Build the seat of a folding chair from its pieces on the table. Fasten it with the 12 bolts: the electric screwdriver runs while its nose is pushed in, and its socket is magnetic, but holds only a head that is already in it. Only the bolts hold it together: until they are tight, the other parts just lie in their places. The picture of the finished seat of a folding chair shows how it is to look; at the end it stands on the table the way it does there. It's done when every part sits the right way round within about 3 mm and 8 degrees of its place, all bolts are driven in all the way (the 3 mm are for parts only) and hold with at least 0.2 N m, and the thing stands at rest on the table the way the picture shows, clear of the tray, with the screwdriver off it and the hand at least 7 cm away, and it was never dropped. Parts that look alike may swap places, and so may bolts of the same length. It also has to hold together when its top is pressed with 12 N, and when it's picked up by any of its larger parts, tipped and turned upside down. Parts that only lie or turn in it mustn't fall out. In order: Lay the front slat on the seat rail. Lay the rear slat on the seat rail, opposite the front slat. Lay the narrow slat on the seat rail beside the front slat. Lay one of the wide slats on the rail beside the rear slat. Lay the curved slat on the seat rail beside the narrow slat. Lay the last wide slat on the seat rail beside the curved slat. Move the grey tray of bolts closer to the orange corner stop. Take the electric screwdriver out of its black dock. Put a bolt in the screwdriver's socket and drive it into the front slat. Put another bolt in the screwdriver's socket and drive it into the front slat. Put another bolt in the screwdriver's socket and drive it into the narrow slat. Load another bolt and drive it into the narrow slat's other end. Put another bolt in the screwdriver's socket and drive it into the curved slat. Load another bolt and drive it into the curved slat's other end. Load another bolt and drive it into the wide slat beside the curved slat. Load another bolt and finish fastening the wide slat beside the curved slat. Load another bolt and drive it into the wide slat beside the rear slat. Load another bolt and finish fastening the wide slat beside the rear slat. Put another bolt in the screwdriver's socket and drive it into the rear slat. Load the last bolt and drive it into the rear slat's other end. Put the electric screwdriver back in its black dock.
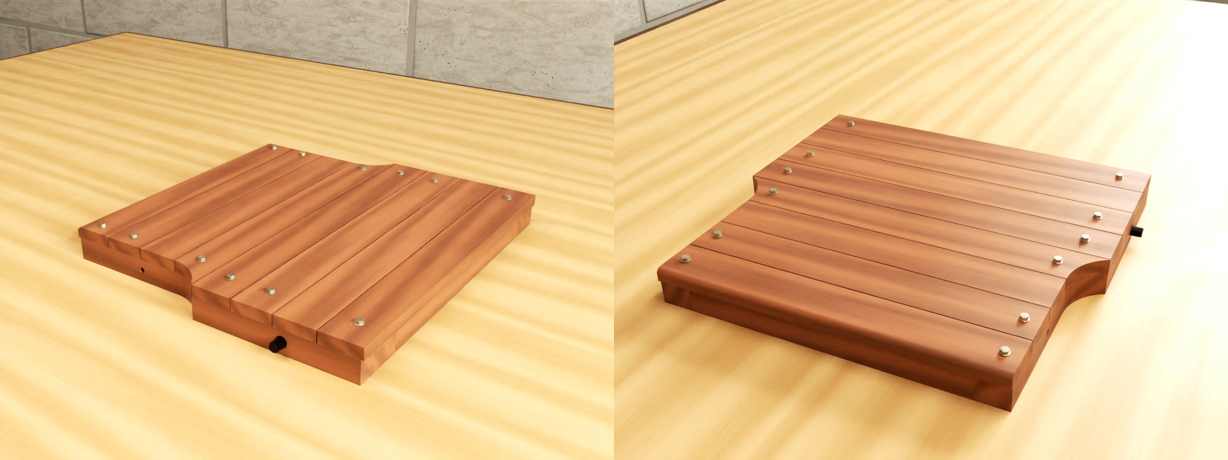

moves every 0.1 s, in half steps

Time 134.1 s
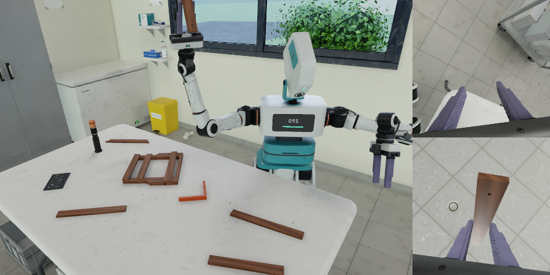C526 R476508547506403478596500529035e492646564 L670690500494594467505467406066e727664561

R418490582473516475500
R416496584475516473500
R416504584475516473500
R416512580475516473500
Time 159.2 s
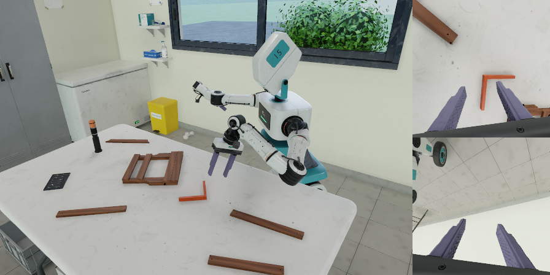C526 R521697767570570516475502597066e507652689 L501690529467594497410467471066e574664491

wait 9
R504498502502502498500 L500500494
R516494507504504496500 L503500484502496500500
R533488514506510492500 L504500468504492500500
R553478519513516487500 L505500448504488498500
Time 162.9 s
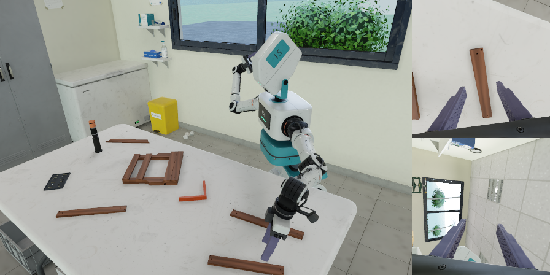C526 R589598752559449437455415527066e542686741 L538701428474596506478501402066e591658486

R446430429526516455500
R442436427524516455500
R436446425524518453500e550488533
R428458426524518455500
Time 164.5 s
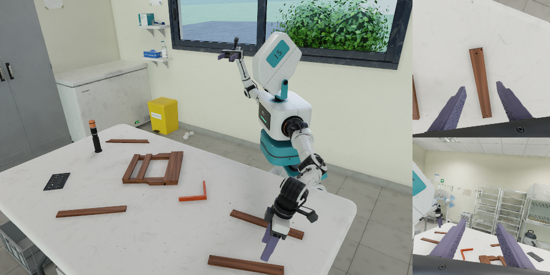C526 R517593694462501408408499538066e570662759 L537701428474596506478500402066e591658486

R422570462524524467500
R426582468524522467500
R429586474526522467500
R431588480526522469500
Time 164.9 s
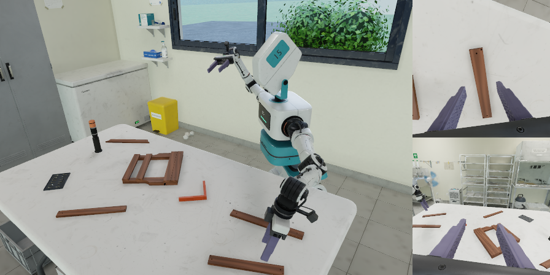C526 R501610687451529418417513554066e572653760 L537701428474596506478500402066e591658486

R437592485526522471500
R442600489527522473500
R448604491529522474500e494458494
R456606498529520476500
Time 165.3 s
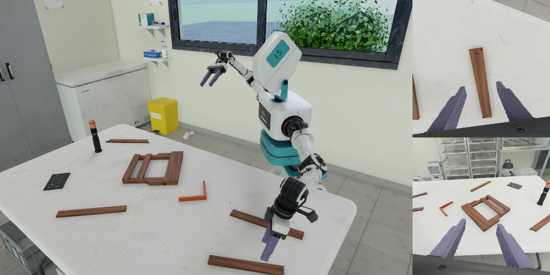C526 R488632684448556435430516570066e572643759 L538701428474596506478500402066e591658486

R462608504529520476500
R468608506529520477500
R474608509531518478500
R479608511533516480500
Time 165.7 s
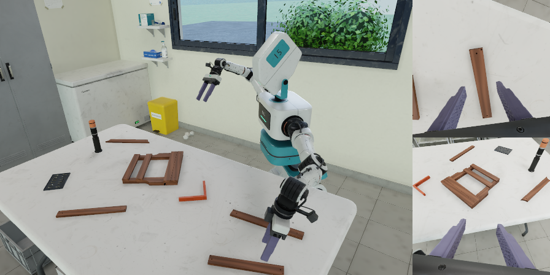C526 R481656685452577457444510582066e569632755 L538701428474596506478500402066e591658486

R487606515533516482500
R495606520533514482500
R501602522531510484500
R503588520529508487500
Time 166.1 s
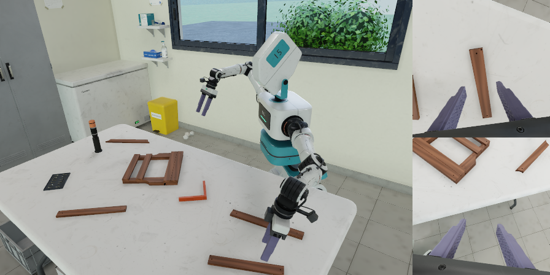C526 R479679689461590483453496588066e563621749 L538701428474596506478500402066e591658486

R505568518523508489500e471476474
R501546512514506493500
R500528508508502496500
hold
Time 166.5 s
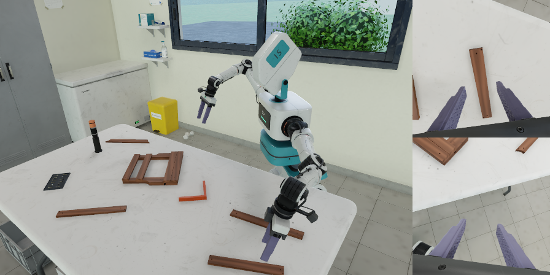C526 R479690692466594496456488589066e558617744 L537701428474596506478500402066e591658486

hold
R500500500
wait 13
L500502500
L500510500
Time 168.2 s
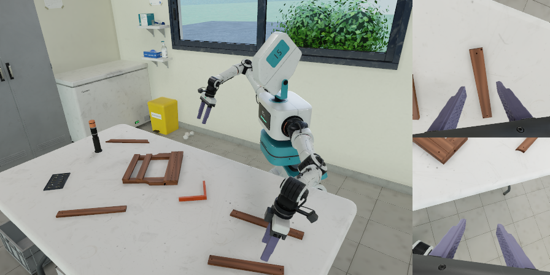C526 R479690692466594496456488589066e558617744 L537701428474596506478500402066e591658486

L500522500500500498492
L498538500
L496552502
L496560502
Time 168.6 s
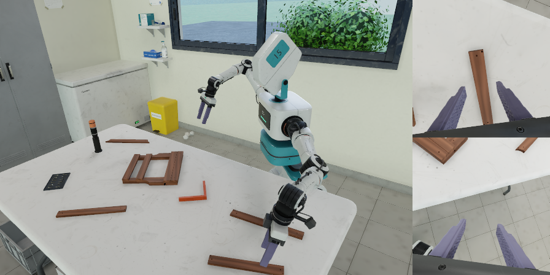C526 R479690692466594496456488589066e558617744 L537709428475597506478501402058e593660486

L494560504
L494550504
L492538502
L494526502
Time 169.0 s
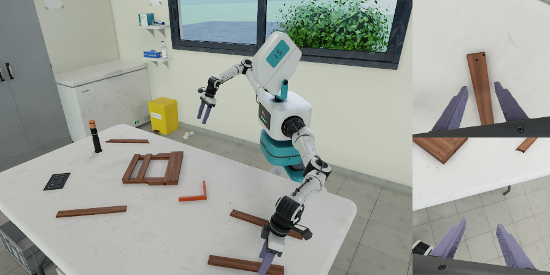C526 R479690692466594496456488589066e558617744 L536720429475597506478501402058e596662486

L496516502e496498500
Re498498498 L498506500
Le496498500
Re500508498
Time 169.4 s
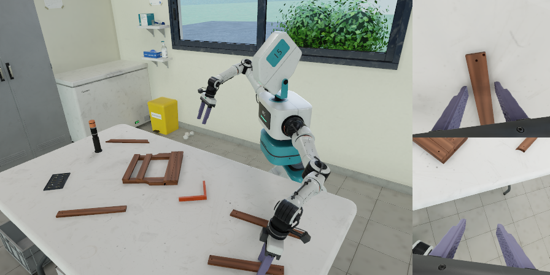C526 R479691692466594496456488589066e558616744 L535722429475597506478501402058e595663486

R500498500500500500500 Le498492498
L500502502502500498500e498494498
hold
L502498498500498500500
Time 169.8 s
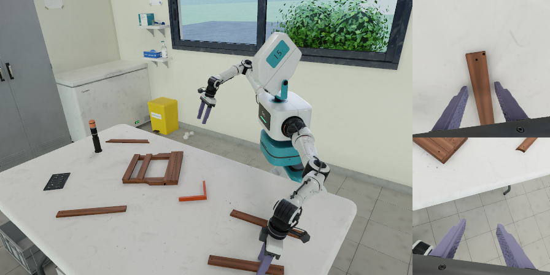C526 R479691692466594496456488589066e558617744 L535722429475597507478501402058e595662486

hold
hold
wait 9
L500500500500500500462
hold
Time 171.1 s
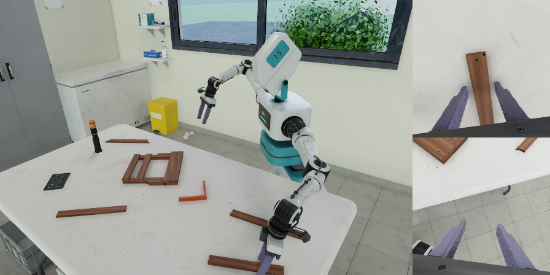C526 R479690692466594496456488589066e558617744 L535722429475597507479501402058e595662486

hold
hold
hold
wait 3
L500498500
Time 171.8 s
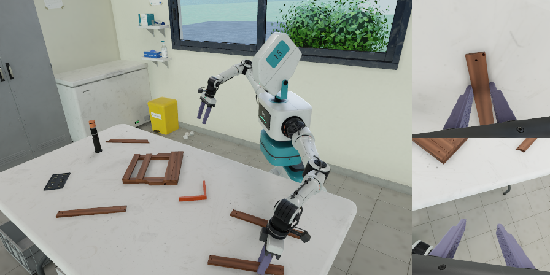C526 R479690692466594496456488589066e558617744 L535722429475597507479501402036e595662486

L500490500
L500476500
L498450500
L498426500
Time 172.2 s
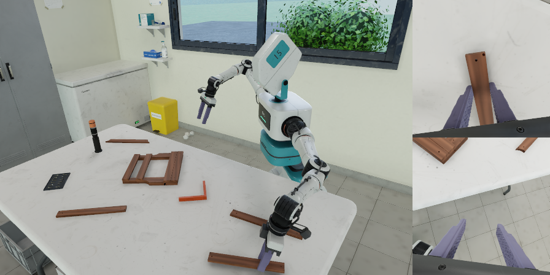C526 R479690692466594496456488589066e558617744 L535716429475597507479501402036e594661486

R500500500 L498408502
L500404500
L500424500
L500450500
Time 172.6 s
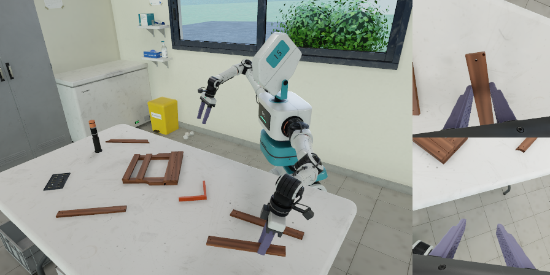C526 R479690692466594496456488589066e558617744 L535697429475597507479501402036e587656487

L500476500
hold
hold
hold
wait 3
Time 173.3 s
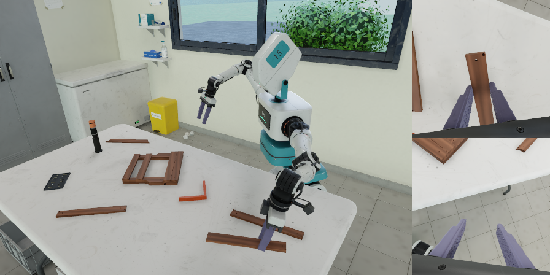C526 R479690692466594496456488589066e558617744 L535694429475597506479501402036e585654487

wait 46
R500498502500502500500 L496498496498502502500
R500496508496508500500 L487496487492502502500
R501494516490518499500 L471494476484504503500
R500490530482528499500 L450490461472506505500
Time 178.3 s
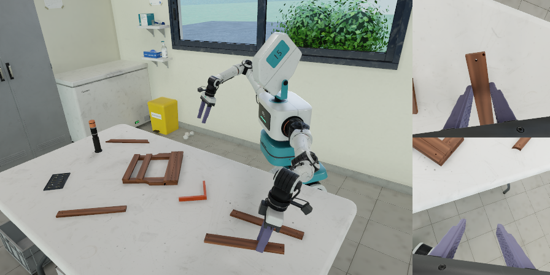C526 R480690694466594495462491592066e560618746 L532694426474597501477495403036e584654488

R500486538476538499500 L435484449462510506500
R502486542472544497500 L419478444454514508500
R502488538472544495500 L407472443447516509500
R500490534470544494500 L400462451447518511500
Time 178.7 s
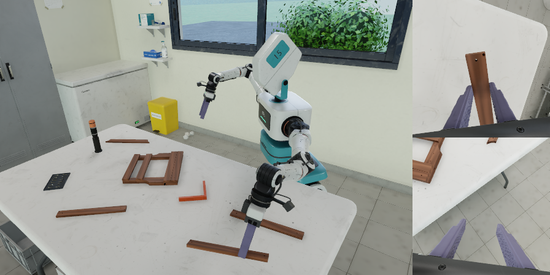C526 R480687703465593487492511599066e566627752 L515689415469591473469463412036e580656489

R501492528468544494500 L396456460449520511500
R501494526466542492500 L393448472451522513500
R501496520464540490500 L395444484453524514500
R501496512465540488500 L398440497455524514500e488504503
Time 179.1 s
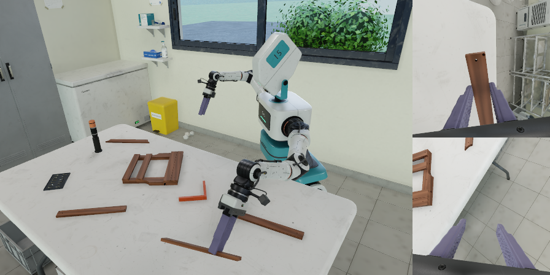C526 R480685708464590474524536590066e571640758 L493679409455574449461433437036e575658490

R500496504463538486500 L399440509457524514500
R498494498463534486500 L403444523459526514500
R496496492461532484500 L406448535461526512500
R495494484461532482500e496534500 L408446543463526514500
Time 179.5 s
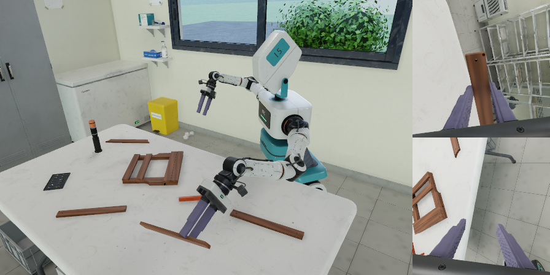C526 R480684707465584458551555566066e570654759 L472667413439552440460414468036e573660491

R495494476459530478500 L411448551465526514500e490510503
R494490466459526476500 L415452558467528514500
R492490460459522476500e502456498 L421452564469528514500
R491492451459520472500 L424460572471528513500
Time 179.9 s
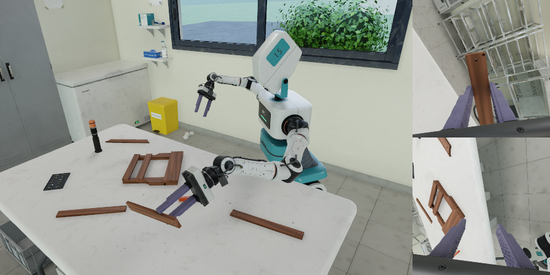C526 R478682700468574440572560536066e570650759 L453656425423530444465406498036e570662492

R489492441460518468500 L428458580471528513500e490508505
R488488431460514466500e467440480 L433460587473528515500
R488486419462510464500 L439466591475528513500e490508505
R489480409466506462500 L441470595475528513500
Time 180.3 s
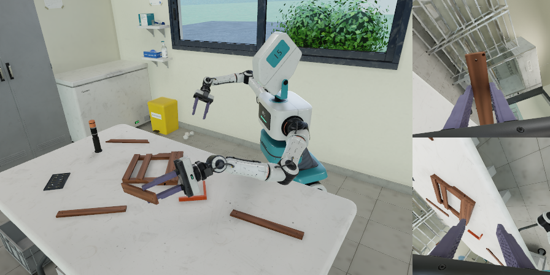C526 R476680686479561423589545511066e563636755 L438648444411511457476406524036e567665494

R493470406472504460500 L449468599477528515500
R499464402478502457500e434460454 L456478604479528513500
R503454400484498457500 L462478606479528513500
R509448402490498459500 L468478610479530513500
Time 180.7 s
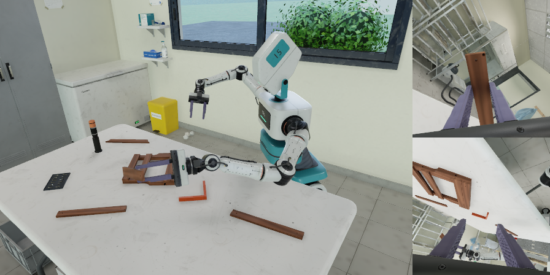C526 R475672665496551414599515504066e549625745 L428642466403496475493410543036e565667495

R515446407498498460500 L472480615481530515500
R521444411504500460500 L478484613481530515500
R521444413510500460500e466452430 L482488615483530513500
R522446419516502463500e469464436 L492488614483530513500
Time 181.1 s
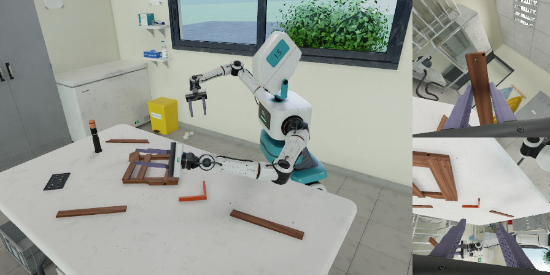C526 R479660645512552416599485504066e540614730 L423638491401484499513417554036e563665496

R520454431520506469500e475478451 L498490616483530513500
R514468453515506479500e484490469 L506494614485530513500
R511482473511504487500e489496481 L510498617487530513500
R505492488 L516498617487530513500
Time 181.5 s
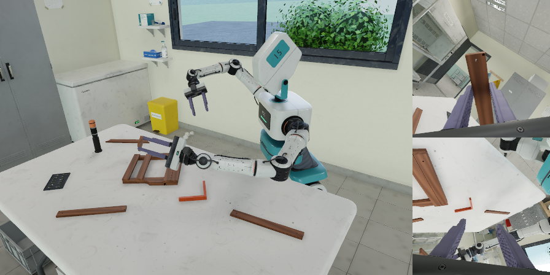C526 R482653633519560422594467498066e535611722 L424637516406475523534426558036e562662496

L524500615487532513500
L532502612487532513500
L538504612489532513500
L542506610491532514500
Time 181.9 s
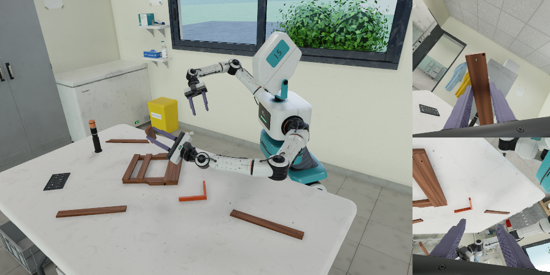C526 R482652633519560422594467498066e535611722 L430637541417469546554435554036e560662497

L546508609491532516500e488498507
L553510605491534516500
L559510599491534514500
L563514597493534512500
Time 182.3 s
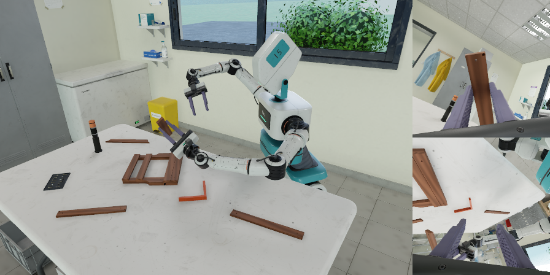C526 R482652633519560422594467498066e535611722 L442639564434464567573446542036e558663498

L569514594495534514500
L573514590495534514500
L576514584495536514500
L582516578495536514500e485502511
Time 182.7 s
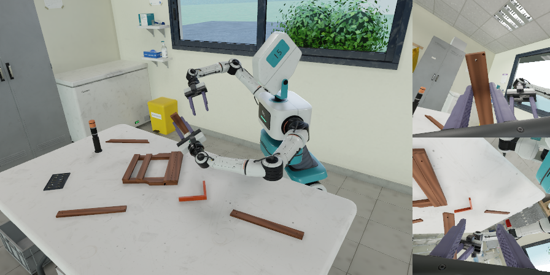C526 R482652633519560422594467498066e535611722 L458642584458462582586455523036e556665500

L586518571497536514500
L585516563499534512500
L571516552499528510500
L550508535500520508500e490498505
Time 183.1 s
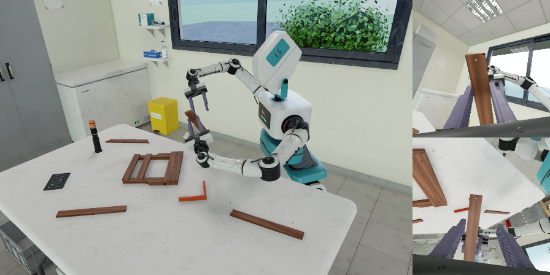C526 R482653633519560422594467498066e535610722 L475646597482460590593463502036e554667502

L531504520498512504500
L514500507498506502500
hold
hold
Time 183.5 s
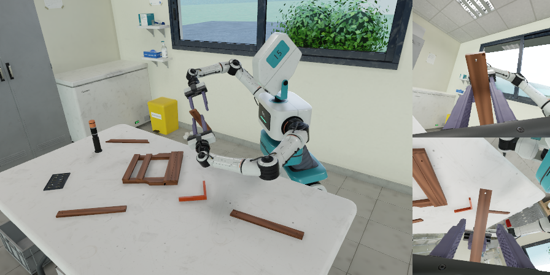C526 R482652633519560422594467498066e535611722 L479646600488461591594465497036e553666503

hold
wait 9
R500502498
R503508490
R505516478500500498492e488510501
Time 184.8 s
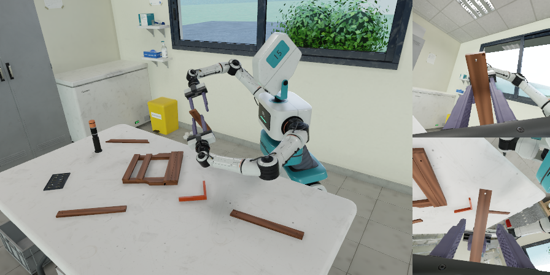C526 R483654631519560422594467498066e535611721 L479646600488461591594465497036e553666503

R510526462500498498500e480522503
R512532455
R513536453498500500500
R512534455498500500500
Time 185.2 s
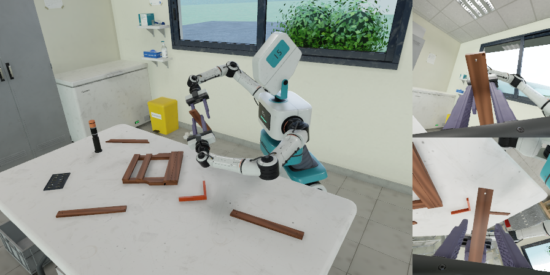C526 R485661622520559422594466499058e531614720 L479647600488461591594465497036e553665503

R510528462
R507522472
R507514482
R505508488
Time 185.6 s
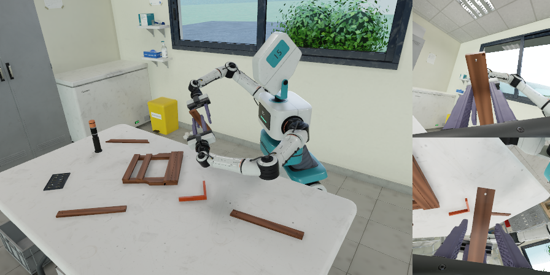C526 R487665616521559422594466499058e529614718 L479647600488461591594465497036e553665503

hold
hold
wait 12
R498500500500498500500
R498500502500498500462
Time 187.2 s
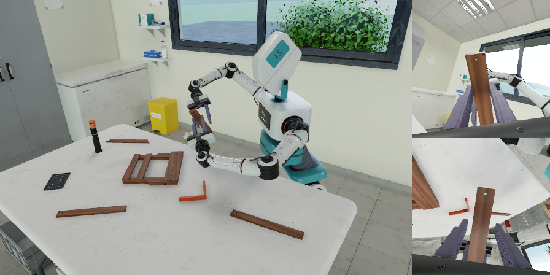C526 R487665616521559422594466499058e529615717 L479646600488461591594465497036e553665503

hold
hold
hold
hold
